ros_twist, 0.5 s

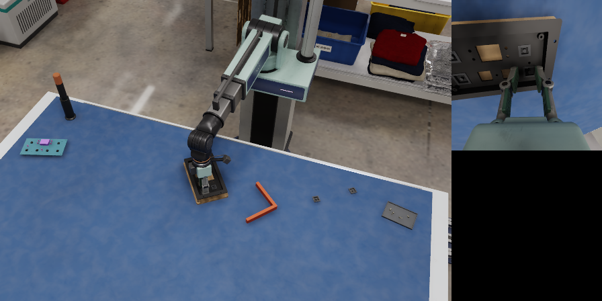R 651 -50 32, 10 7 -99, 80 59 12, 31. Base. Camera 1594 343 1390, -63 -21 -75, -33 95 1

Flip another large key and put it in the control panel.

twist: {linear: {x: -0.002, y: -0.001, z: 0.021}, angular: {x: 0.00, y: 0.00, z: 0.00}}
gripper: {position: 0.031}
cmd_vel: {linear: {x: 0.000, y: 0.000}, angular: {z: 0.000}}
